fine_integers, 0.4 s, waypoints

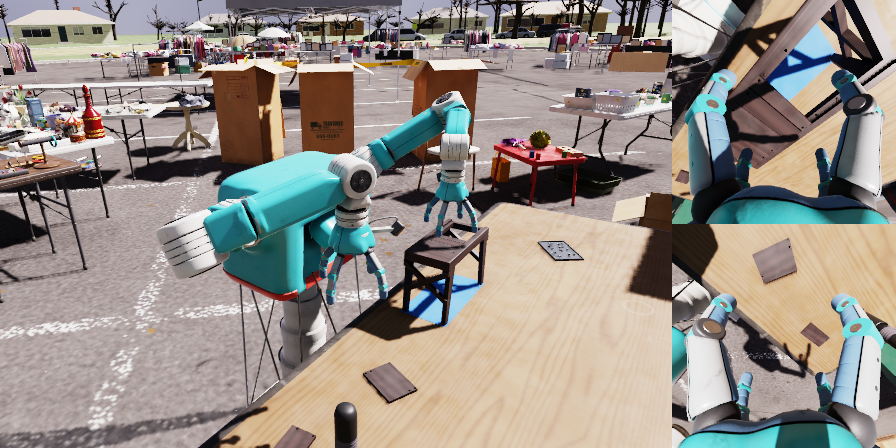R 384 -288 278, -1 0 -100, 0 -100 0, 124, tips 0 -69 123, 69 0 123, 0 69 123, -69 0 123. L 381 200 232, 0 3 -100, 2 100 3, 124, tips 0 69 123, 69 0 123, 0 -69 123, -69 0 123. Base. Camera 825 -938 722, -55 75 -38, 81 58 -2
38407,-28797,27816,-31405,-25,119,12391,0,-6872,12310,6864,0,12295,0,6859,12305,-6864,0,12294,38080,20045,23188,262,31407,478,12433,0,6869,12296,6891,0,12303,0,-6904,12343,-6885,0,12314,0,0,0

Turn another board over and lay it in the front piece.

37845,-34251,21896,-30770,6255,112,12375,0,-6772,12309,6764,0,12295,0,6759,12305,-6764,0,12294,38405,26927,26779,260,31418,94,12433,0,6894,12302,6881,0,12311,0,-6894,12350,-6876,0,12322,14,0,-1
